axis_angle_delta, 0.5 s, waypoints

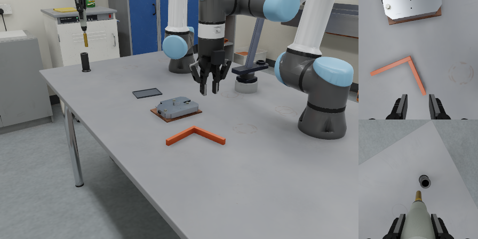R 488 -665 294, 2 0 -100, -50 -87 -1, 37. L 408 241 171, 0 0 -100, -98 17 0, 31. Camera 982 944 498, -50 -75 -44, -83 55 -1

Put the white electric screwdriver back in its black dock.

right position: 0.7 -3.3 -2.4; rotation: 0.99 -0.07 -0.14 0.6; gripper: 2.7
left position: -0.1 -0.1 0.1; rotation: 0.91 0.40 0.04 0.3; gripper: 3.2
